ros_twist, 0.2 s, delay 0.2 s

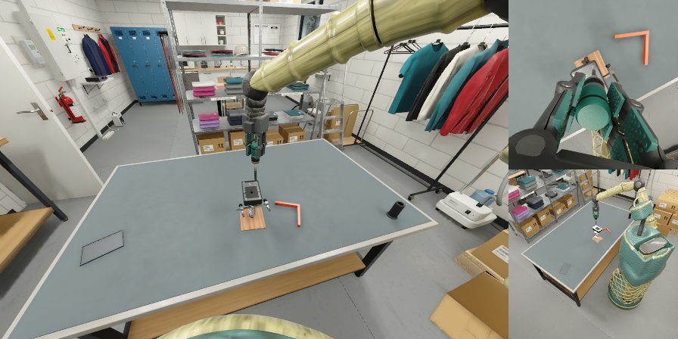R 702 125 373, 0 0 -100, -40 -92 0, 32. Base. Head 11 36. Camera 137 17 708, 79 16 -59, 20 -98 0

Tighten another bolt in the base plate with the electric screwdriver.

twist: {linear: {x: -0.002, y: -0.001, z: -0.001}, angular: {x: 0.00, y: 0.00, z: 0.00}}
gripper: {position: 0.010}
cmd_vel: {linear: {x: 0.000, y: 0.000}, angular: {z: 0.00}}
head: {pan: 0.00, tilt: 0.00}
